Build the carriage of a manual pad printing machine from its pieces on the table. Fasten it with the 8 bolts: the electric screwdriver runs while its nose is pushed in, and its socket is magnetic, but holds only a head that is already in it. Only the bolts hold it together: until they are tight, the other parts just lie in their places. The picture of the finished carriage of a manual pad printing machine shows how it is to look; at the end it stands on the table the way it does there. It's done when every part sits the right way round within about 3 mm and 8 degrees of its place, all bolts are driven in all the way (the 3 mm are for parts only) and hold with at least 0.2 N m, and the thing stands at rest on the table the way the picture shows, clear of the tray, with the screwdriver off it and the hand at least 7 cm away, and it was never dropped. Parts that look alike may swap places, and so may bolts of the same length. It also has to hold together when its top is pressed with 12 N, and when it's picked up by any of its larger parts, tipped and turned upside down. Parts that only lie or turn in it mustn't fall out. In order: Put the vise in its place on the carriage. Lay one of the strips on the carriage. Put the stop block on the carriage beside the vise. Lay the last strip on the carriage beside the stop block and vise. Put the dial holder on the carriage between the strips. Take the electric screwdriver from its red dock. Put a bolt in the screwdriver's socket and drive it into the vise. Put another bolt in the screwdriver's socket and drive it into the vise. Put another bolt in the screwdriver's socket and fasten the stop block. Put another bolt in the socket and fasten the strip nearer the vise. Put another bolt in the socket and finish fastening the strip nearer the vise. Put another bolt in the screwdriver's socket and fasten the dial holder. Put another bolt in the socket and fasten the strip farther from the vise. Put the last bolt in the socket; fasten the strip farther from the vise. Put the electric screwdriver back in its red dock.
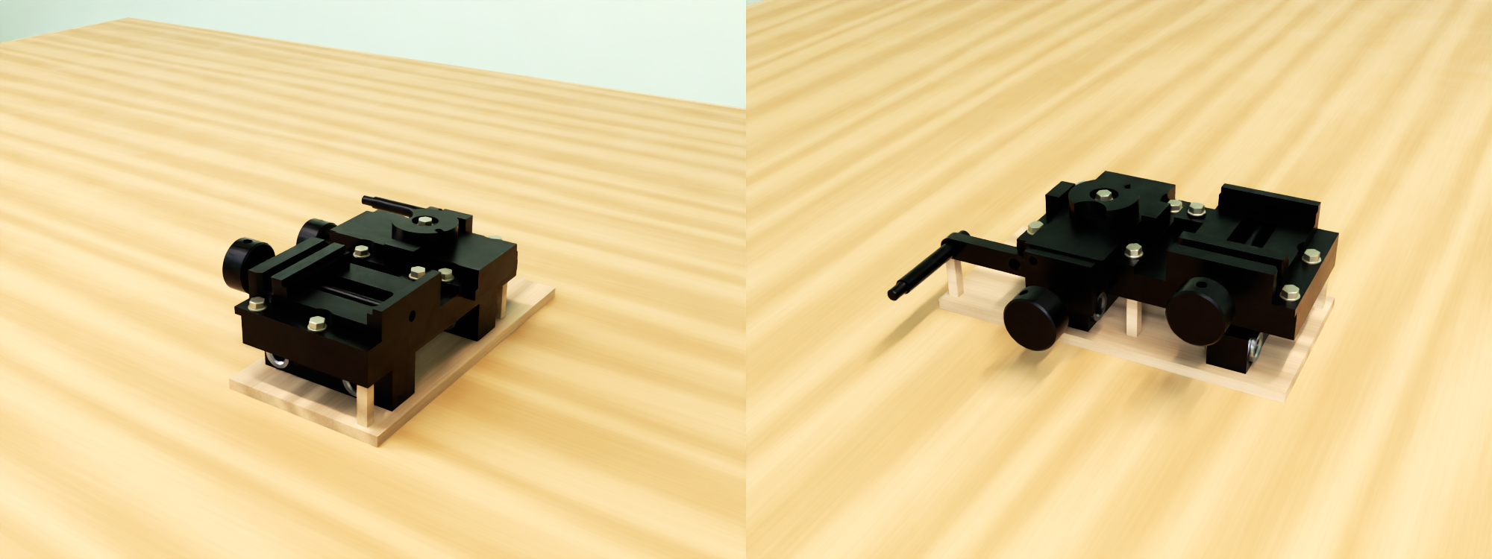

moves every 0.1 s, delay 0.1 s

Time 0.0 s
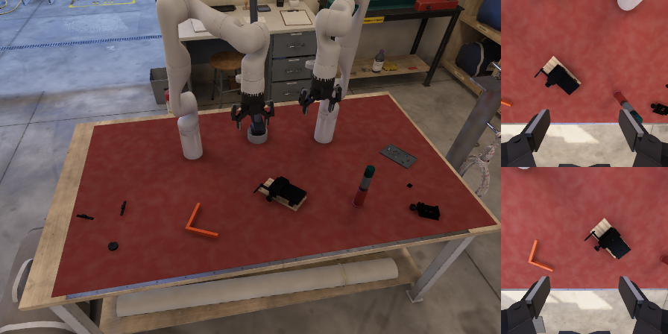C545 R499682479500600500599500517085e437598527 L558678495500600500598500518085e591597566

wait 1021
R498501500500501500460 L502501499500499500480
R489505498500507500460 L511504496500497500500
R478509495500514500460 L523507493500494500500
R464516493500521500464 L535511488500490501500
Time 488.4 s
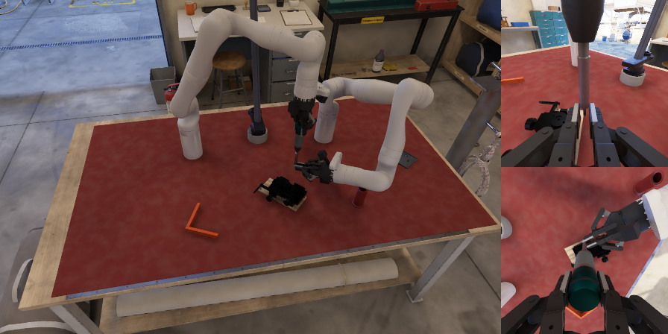C545 R543691488500600501549501413033e471610518 L546738487416525549550500586012e635655490

L507500496e499499500
L513500493
R500500498 L519501491500500499500
R503504490 L533503492501499495500
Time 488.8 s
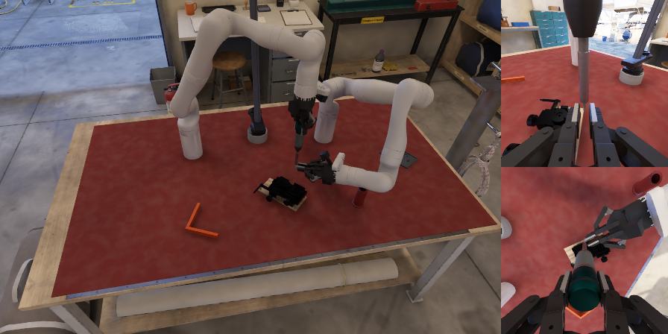C545 R543691488500600501549501413033e471610518 L549738485416525549550500586012e636656490

R506510479 L543503496502499491500
R509515467 L550504505504497486500
R512518462 L550506513504497483500
R512521464 L551507517504496480500e497467523
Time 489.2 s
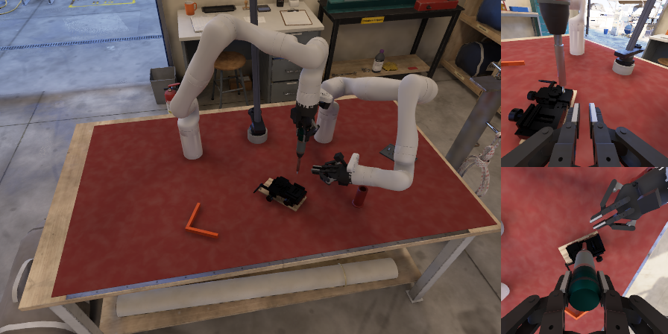C545 R546696478500600501549501413033e477615511 L568740485420536547547489588012e640648497

R510523471 L550507518504495480500
R506522482 L550506520504494480500
R503518492 L549506520503494480500
R501513499 L548506519503493479500
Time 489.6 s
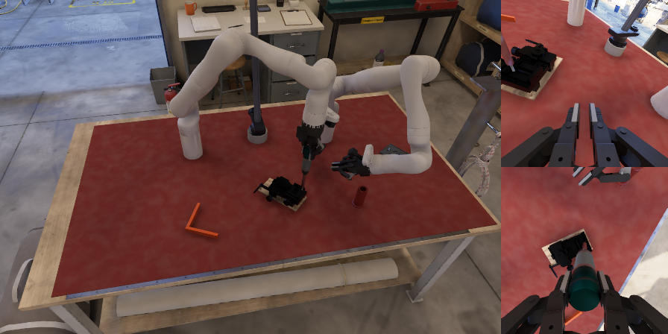C545 R549706467500600501549501413033e482621505 L589743492429555543534472590012e639635507

R500507500 L549507519503493480500e488473521
R500503500 L548506521502492480500
R499502500 L549505521501492480500
R499502501 L549504521501491480500
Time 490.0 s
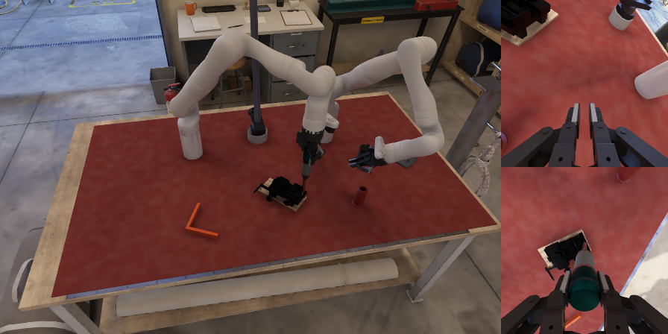C545 R549709467500600501549501413033e482621505 L610746501443573538513462592012e635625517

L549505520501490481500
R500499500 L549506520500490481500
L548506519499490481500
L548504518498489481500
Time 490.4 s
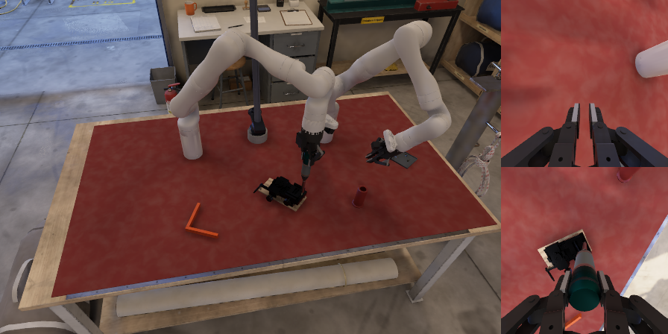C545 R549710467500600501549501413033e482621505 L631748509459586531489462592012e632618525

L550504518498488482500e489487514
L551504518497488482500
L550505519497489482500
L551505519496488482500
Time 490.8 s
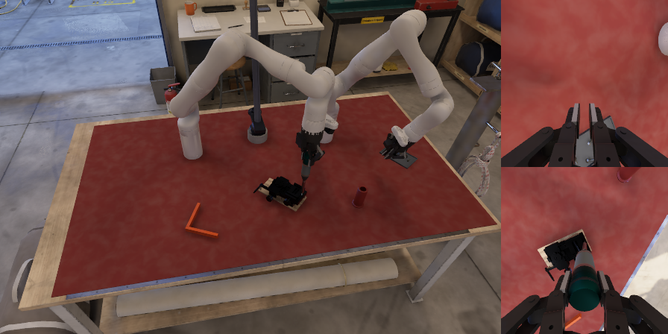C545 R549710467500600501549501413033e482621505 L652750516478595522464471589012e629613531

L550505520495488483500
L550505520494488483500
L547505519494488484500
L539504516495490487500
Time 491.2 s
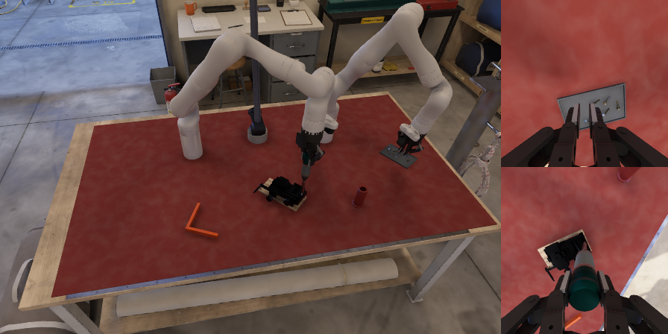C545 R549710467500600501549501413033e482621505 L674753525498599513444489582012e631612537

L529502512496493490500
L514501506498496494500
hold
L500500499
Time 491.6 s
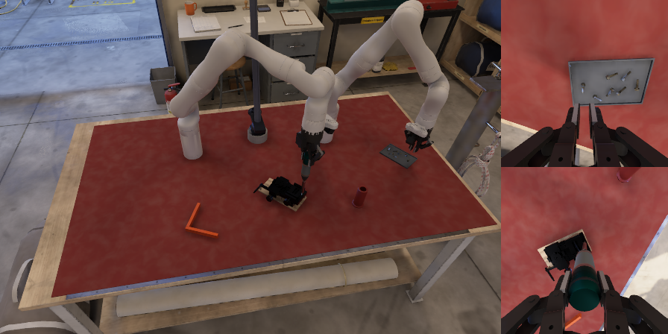C545 R549710467500600501549501413033e482621505 L684754529509599508435500576012e631611538

hold
hold
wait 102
R501500500
R501501500
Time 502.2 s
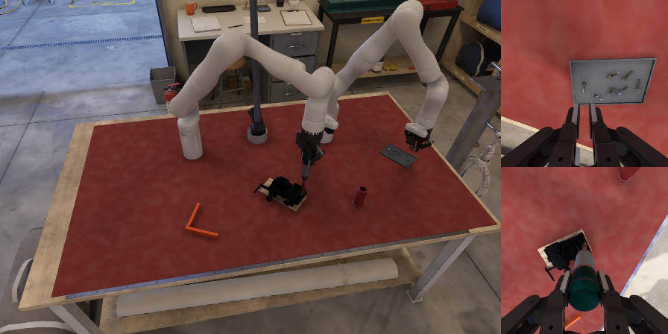C545 R549710467500600501549501413033e482621505 L684754529509599509435500576012e631611538

R501501501
hold
R500501500
R500502500
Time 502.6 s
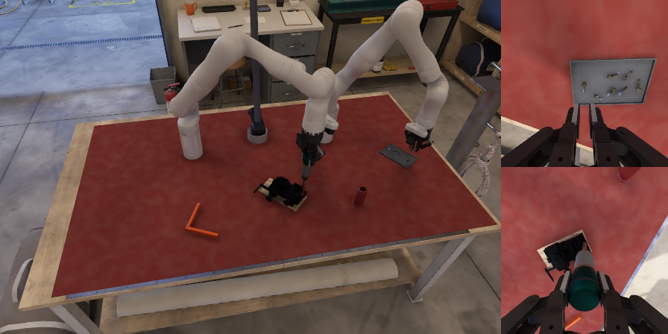C545 R550711467500600501549501413033e482621505 L684754529509599509435500576012e631611538

R500503500
R500502500
hold
hold
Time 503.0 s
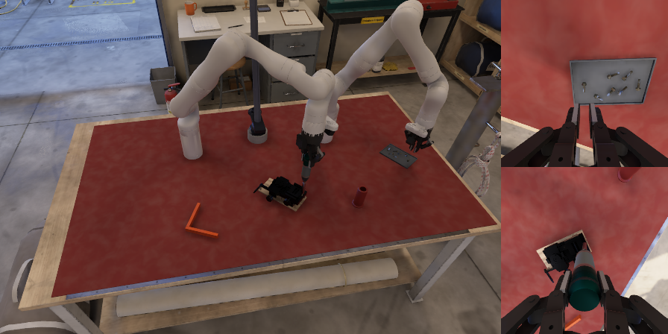C545 R550712467500600501549501413033e482621505 L684754529509599509435500576012e631611538

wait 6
R500501500
R500504500
R500507500
R500507500
R500506500
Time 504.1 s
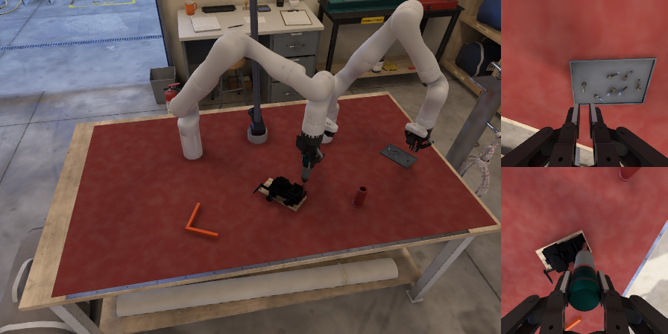C545 R550714467500600501549501413033e483621505 L684754529509599509435500576012e631611538

R500507500
R500508500
R500508500
hold
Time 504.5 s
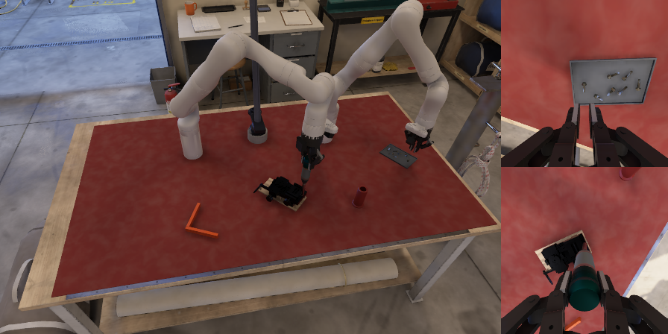C545 R550715467500600501549501413033e483622504 L684754529509599509435500576012e631611538

R500508500
R500508500
R500509500
hold
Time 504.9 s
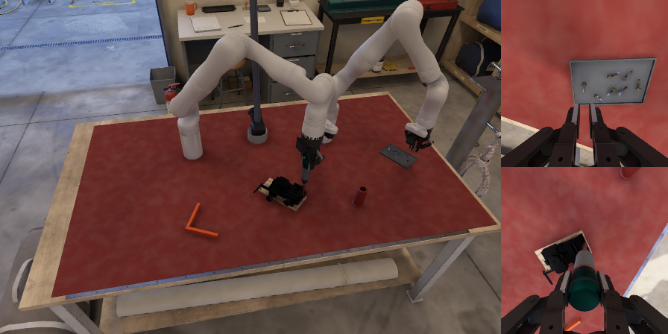C545 R550715467500600501549501413033e483622504 L684754529509599509435500576012e631611538

hold
R500509500
hold
R500509500
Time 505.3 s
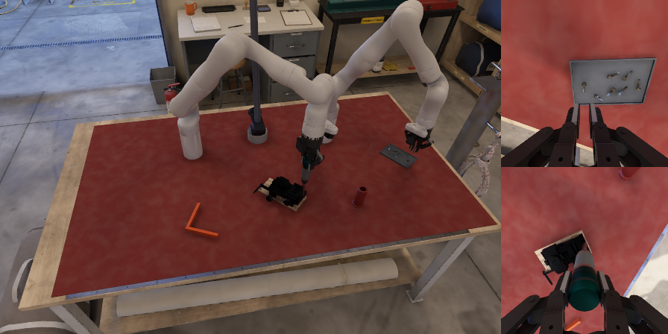C545 R550716467500600501549501413033e483622504 L684754529509599509435500576012e631611538

hold
R500509501
R500510501
hold
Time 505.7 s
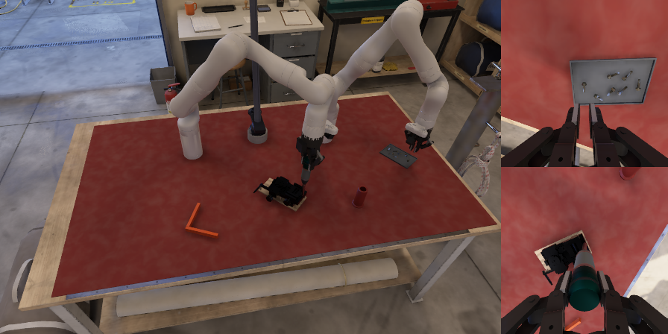C545 R550716467500600501549501413033e483622504 L684754529509599509435500576012e631611538

R500509500
hold
R500509500
hold
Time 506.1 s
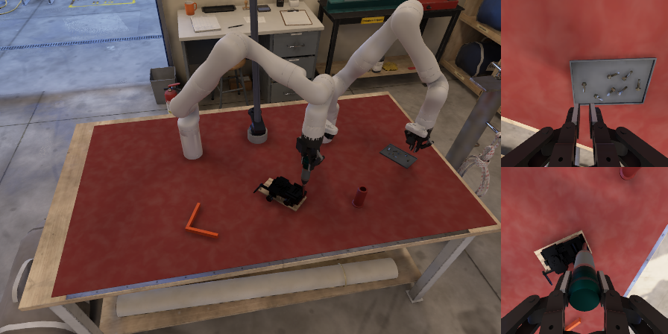C545 R550716467500600501549501413033e483622504 L684754529509599509435500576012e631611538

R500510500
hold
hold
hold
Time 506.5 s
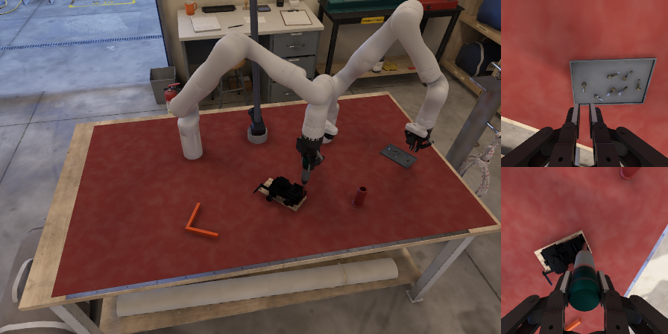C545 R550716467500600501549501413033e483622504 L684754529509599509435500576012e631611538

hold
hold
hold
R500509500
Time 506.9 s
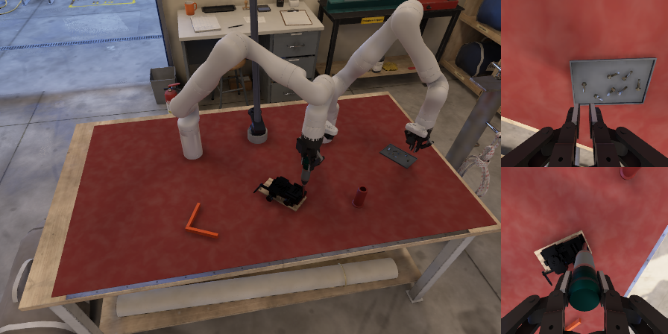C545 R550716467500600501549501413033e483622504 L684754529509599509435500576012e631611538

hold
R500509500
hold
R500510500
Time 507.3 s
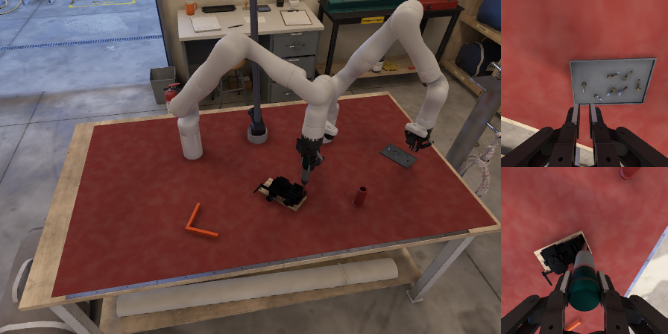C545 R550717467500600501549501413033e483622504 L684754529509599509435500576012e631611538

hold
hold
R499509500
hold
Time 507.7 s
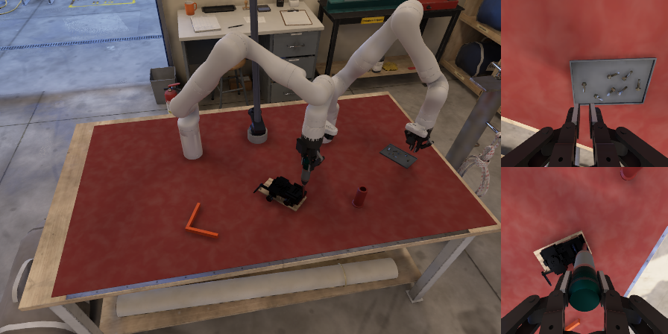C545 R550717467500600501550501413033e483622504 L684754529509599509435500576012e631611538

hold
hold
Re490505478
hold
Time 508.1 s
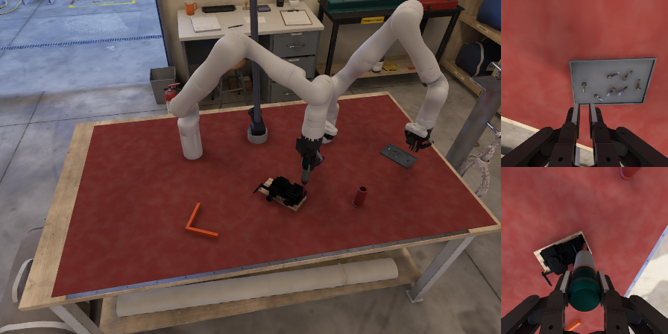C545 R550717467500600501550500413033e482622502 L684754529509599509435500576012e631611538

hold
hold
hold
hold
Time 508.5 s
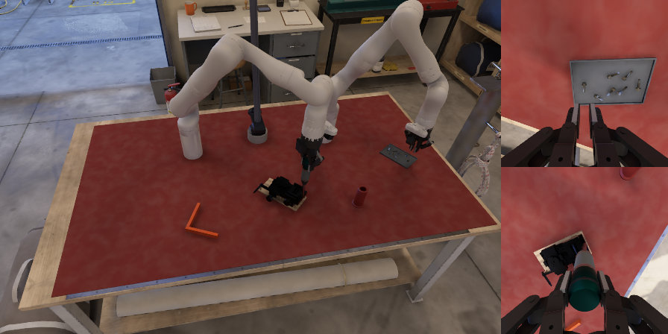C545 R550717467500600501549501413033e480623499 L684754529509599509435500576012e631611538

hold
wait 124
L500500500500500500503
R500507500 L501508500500500500503
R500504500 L503519501500500501503
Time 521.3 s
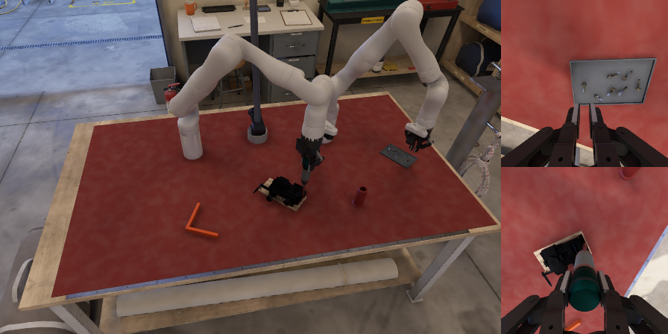C545 R550717467500600501549500413033e480623499 L684755528510599508435500576014e632612538

R500500500 L503529502500500501496
R500496500 L505531502
R500488500 L502526501
R500477500 L501516502
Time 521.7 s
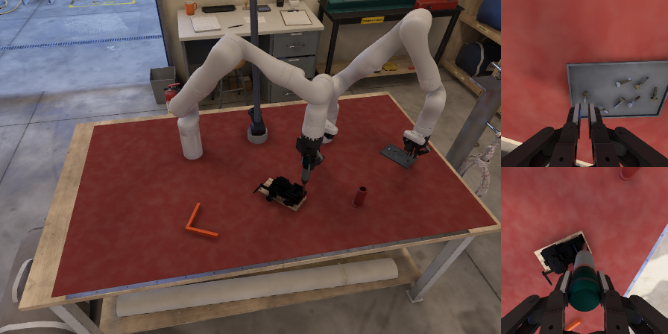C545 R550715467500600501549501413033e480622499 L685767529508599509435499576010e641618534

R500470500 L500508500
R501477500 L500505501
R500489500 L500503500
L500502500
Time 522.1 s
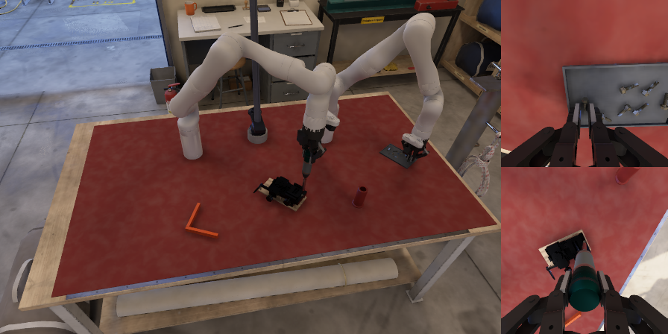C545 R550706467500600501549501413033e479622500 L685769530509599508435499576010e643620533

R500498500
L500501500500500500495
L500501500500500500495
L500501500500500500495
L500501500500500500492
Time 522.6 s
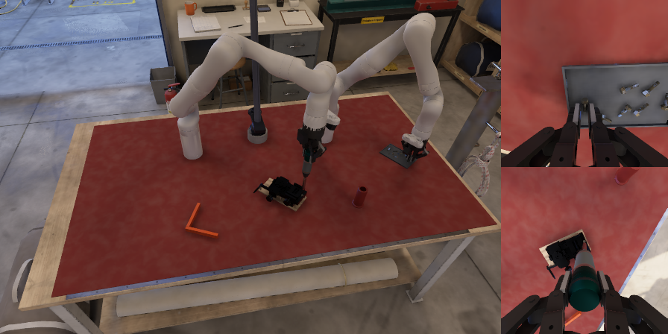C545 R550706467500600501549501413033e479622500 L686769529509599508435499576003e643620533

hold
hold
hold
L500494500
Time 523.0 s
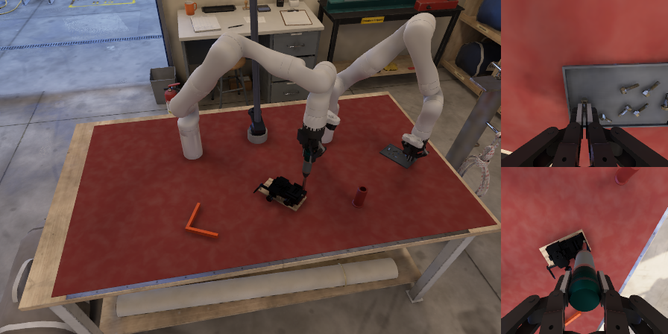C545 R550706467500600501549501413033e479622500 L686769530509599508435499576003e643620533

L500486500e489492502
L501479499
L500480500
L499486500
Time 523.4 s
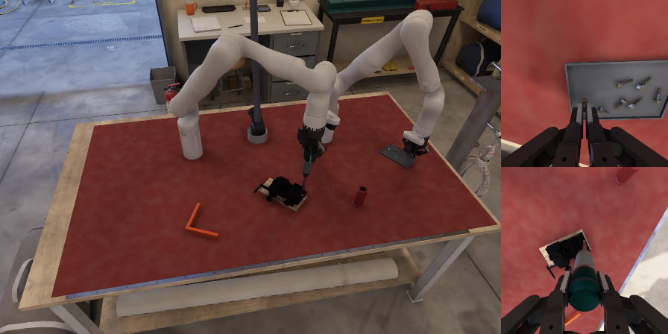C545 R550706467500600501549501413033e479622500 L685763530509599508435500576003e638616535

hold
L500499500
hold
hold
hold
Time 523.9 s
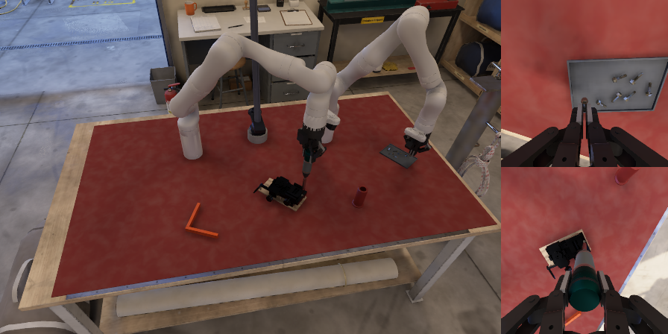C545 R550706467500600501549501413033e479622500 L685761530509599508435499576003e637615536

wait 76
R500498501 L499499500
R500491508 L493493497501502502500
R500482518 L484486493502504505500
R500472528 L469485486504508510500
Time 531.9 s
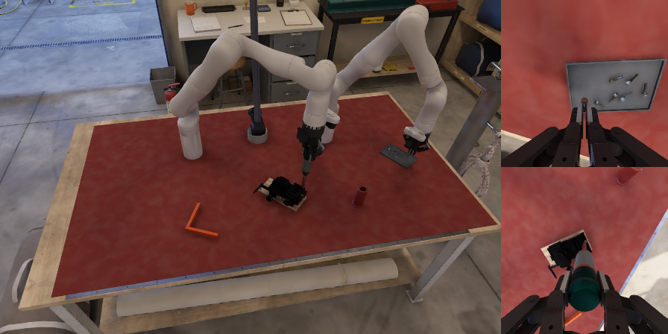C545 R550702470501600501549501413033e479620502 L682758528506599509438497578003e634613537

R498468534 L455490482506512515500
R498466536 L448493480507514517500
R499468535 L446494481507514518500e496506484
R499479524 L446494480505513518500
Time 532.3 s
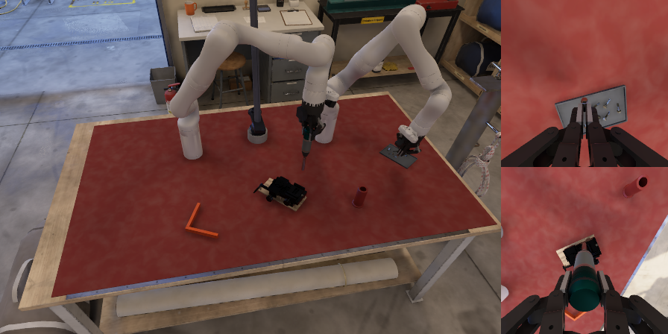C545 R549689485501600501549500413033e476614511 L662754521487597519456477587003e631614533

R500491513 L446493480504513519500
R500498505 L447493480504513520500
R501499504 L446493480503513520500
L447493480502512520500
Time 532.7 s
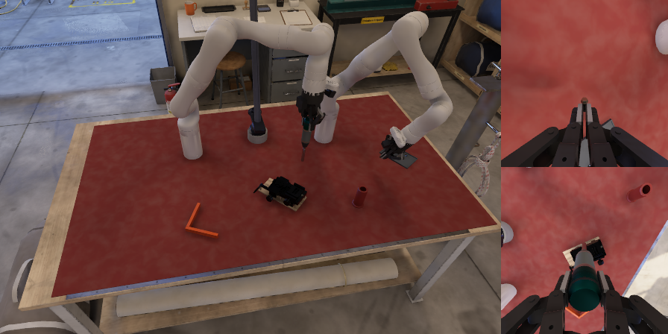C545 R550687489500600501549501413033e475614512 L639750513467590528481464591003e632617527

R500499502 L448493480501511520500
L449493479501511521500e509519478
L448493479500511521500
L447494479499510521500
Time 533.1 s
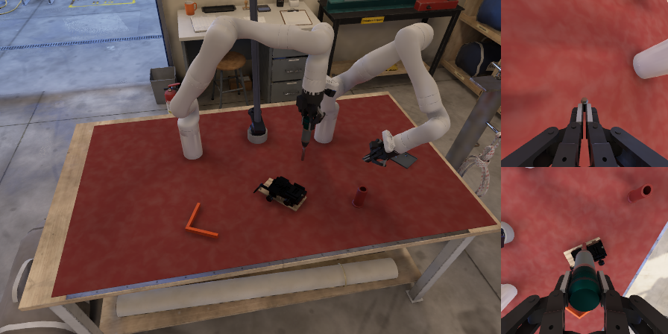C545 R550687489500600501549501413033e475614513 L618747505448577537507461592003e635623519

L447495479499510522500
L447494480498509522500
L448493480498508522500
L448492480497507522500e507528476
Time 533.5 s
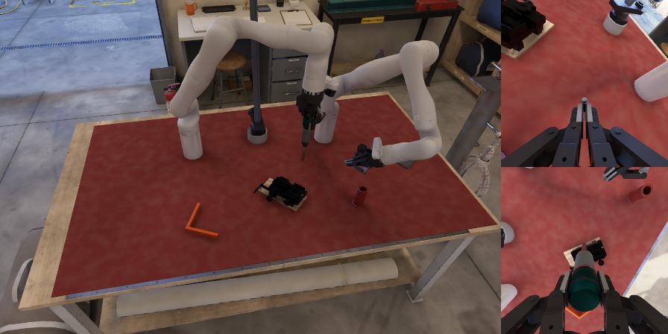C545 R550687489500600501549500413033e475613513 L595744496433560543530469590003e639634509

L448492480496507522500
L448492479496506522500
L448492479496505522500
L449492482496504521500
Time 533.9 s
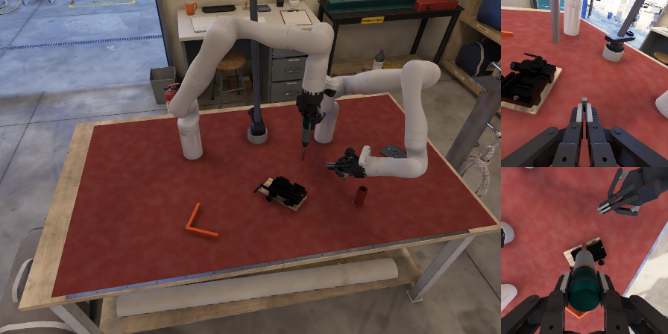C545 R550687489500600501549500413033e475614513 L574740488422539548547486587003e641647498

L451493486496502519500e499530479
L459496496497501513500
L469499505498500506500
L478499509499499502500
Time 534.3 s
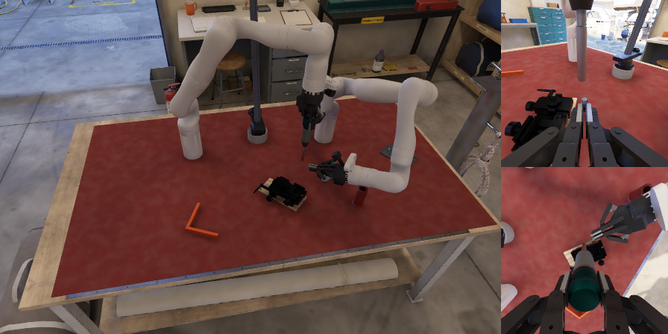C545 R550687489500600501549501413033e475614512 L556738486417526549551499586003e639656492

L485499508
L493500504
L498500502
hold
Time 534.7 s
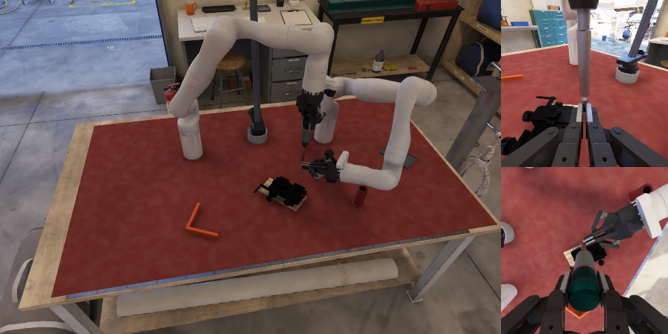C545 R550687489500600501549501413033e475614512 L552738488416525549550500586003e638655492

hold
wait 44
R501501499
R501503499
R501504500
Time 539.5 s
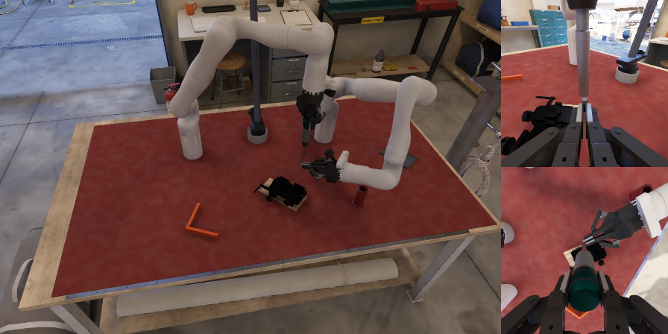C545 R550687489501600501549500413033e476614512 L552738488416526549550500586003e639654492

R500503500
R500502500
R500502500
R500502500
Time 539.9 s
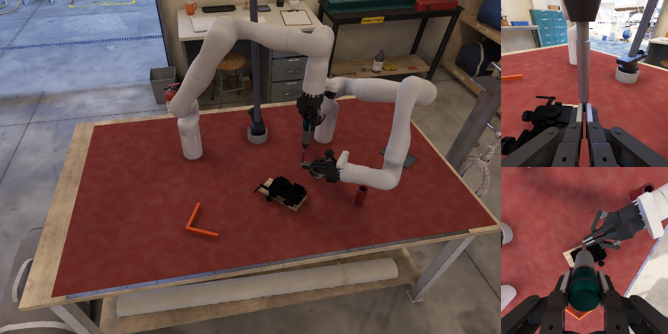C545 R550689489501600501549500413033e475614512 L552738488416526549550500586003e639654492

R500504500
R499506500
R499508500 L499498500
hold
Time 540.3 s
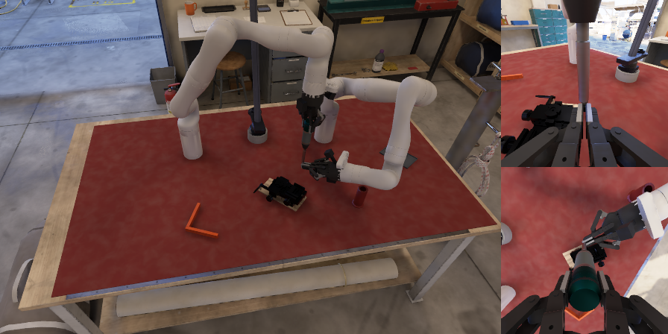C545 R550690489501600501549500413033e475613512 L552739488417526549550499587003e638654492

hold
hold
R500503500
hold
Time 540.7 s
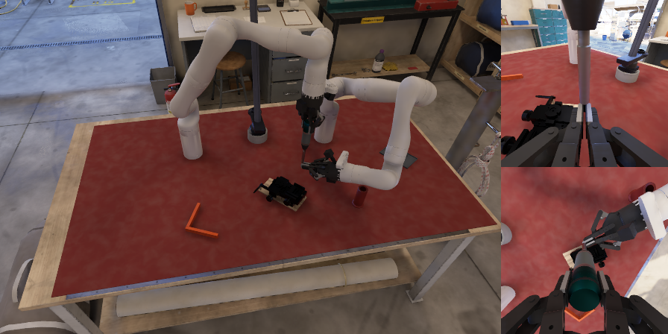C545 R550690489501600501549501413033e475613512 L552738488417526549550499586003e638654492

hold
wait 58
R500505500
hold
R500505500
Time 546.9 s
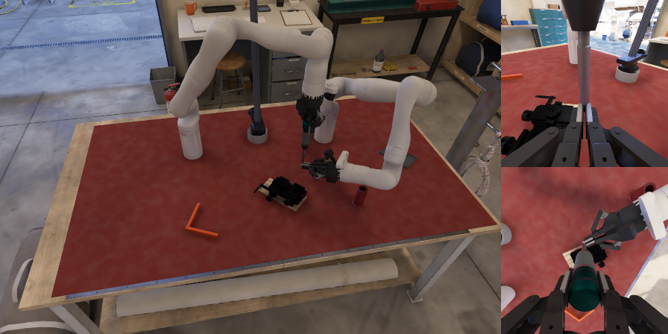C545 R550691489501600501549500413033e475613512 L552738488417526549550499586003e638654492

hold
hold
hold
hold
hold
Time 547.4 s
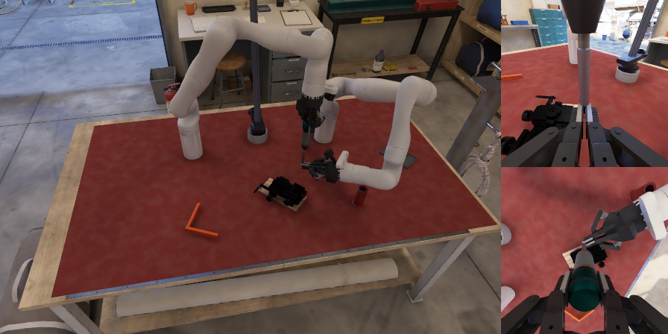C545 R550691489501600501549500413033e475613512 L552738488417526549550500586003e638654492

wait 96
L500498500501500501514
R500503500 L500499500501500501506
R500501500
hold
